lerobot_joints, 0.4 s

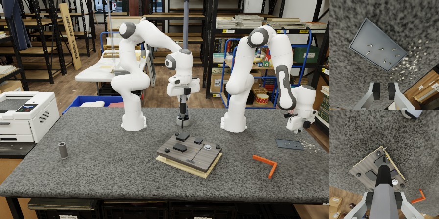R joints 17 -34 41 148 24 60 15, 259 -20 306, 1 0 -100, -42 91 0, 32. L joints -49 1 -6 159 5 18 -31, 281 686 110, 4 1 -100, -49 87 -1, 13. Camera 1585 -92 879, -90 -3 -44, -3 100 0
{"right_j1.pos": 16.6, "right_j2.pos": -34.0, "right_j3.pos": 41.2, "right_j4.pos": 148.0, "right_j5.pos": 24.4, "right_j6.pos": 60.4, "right_j7.pos": 15.0, "right_grip.pos": 40, "left_j1.pos": -49.1, "left_j2.pos": 1.3, "left_j3.pos": -6.3, "left_j4.pos": 158.8, "left_j5.pos": 5.0, "left_j6.pos": 18.4, "left_j7.pos": -30.8, "left_grip.pos": 17}

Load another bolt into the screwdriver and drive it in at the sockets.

{"right_j1.pos": 16.6, "right_j2.pos": -34.0, "right_j3.pos": 41.1, "right_j4.pos": 147.9, "right_j5.pos": 24.3, "right_j6.pos": 60.7, "right_j7.pos": 15.1, "right_grip.pos": 28, "left_j1.pos": -49.4, "left_j2.pos": 14.5, "left_j3.pos": -4.9, "left_j4.pos": 155.9, "left_j5.pos": 7.2, "left_j6.pos": 10.1, "left_j7.pos": -30.1, "left_grip.pos": 17}
